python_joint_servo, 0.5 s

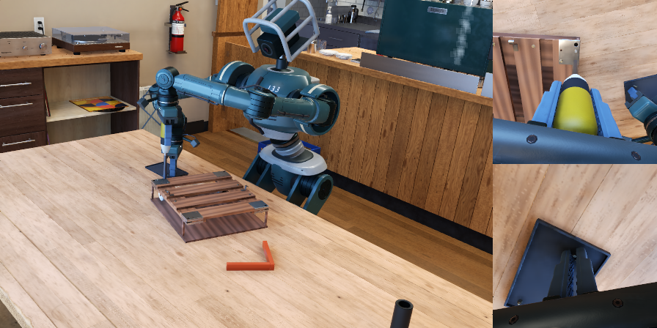R joints 68 49 -84 119 -108 88 -64, 375 -176 15, 1 0 -100, 72 69 0, 6. L joints 101 2 -87 61 -82 99 -144, 519 -23 216, 0 1 -100, -41 -91 0, 35. Torso joints 304. Base. Camera 1506 1363 803, -65 -66 -36, -73 68 8
right.servo_j([1.184, 0.861, -1.458, 2.085, -1.877, 1.534, -1.122])
right.gripper.move(0.006)
left.servo_j([1.763, 0.042, -1.524, 1.069, -1.426, 1.720, -2.521])
left.gripper.move(0.035)
torso.move(0.304)
base.move(0.000, 0.000, 0.000)

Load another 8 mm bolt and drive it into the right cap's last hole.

right.servo_j([1.184, 0.861, -1.457, 2.084, -1.876, 1.534, -1.123])
right.gripper.move(0.000)
left.servo_j([1.755, 0.045, -1.527, 1.074, -1.427, 1.712, -2.521])
left.gripper.move(0.000)
